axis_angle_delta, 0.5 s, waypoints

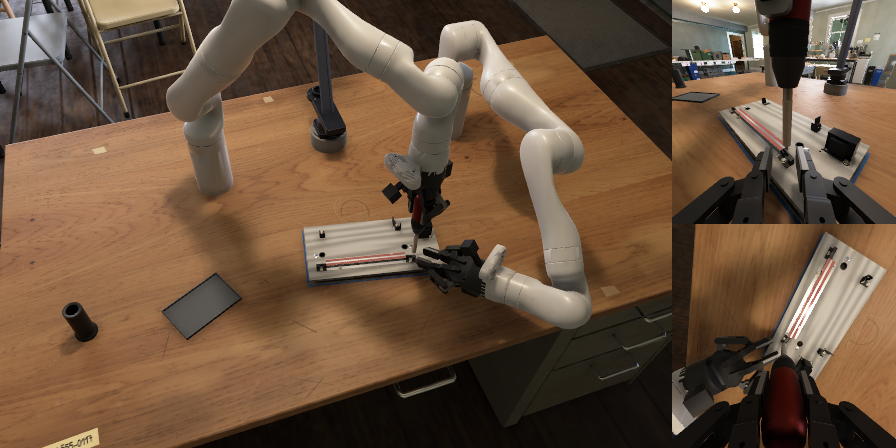R 464 52 202, -1 1 -100, -96 -26 0, 32. L 499 77 61, -78 -58 -23, -60 80 1, 26. Camera 1155 -357 1109, -60 20 -77, 31 95 0

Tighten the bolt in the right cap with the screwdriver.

right position: 0.1 -0.4 -1.3; gripper: 0.0
left position: 0.0 0.0 0.0
